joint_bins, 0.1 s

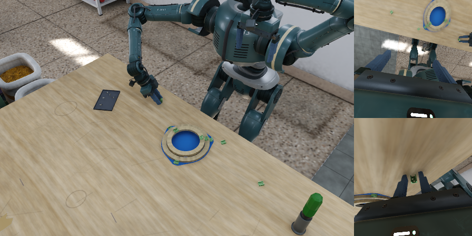R joints 84 62 -112 106 -70 63 87, 349 -231 775, -28 38 -88, -80 -60 0, 30. L joints -8 137 52 108 -32 101 -129, 285 207 1216, 0 0 -100, 0 -100 0, 110. Torso joints 339. Base. Camera 1043 619 1759, -48 -51 -72, -70 71 -3

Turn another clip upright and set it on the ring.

128 128 128 128 128 128 128 1 128 128 128 128 128 128 128 255 128 128 128 128
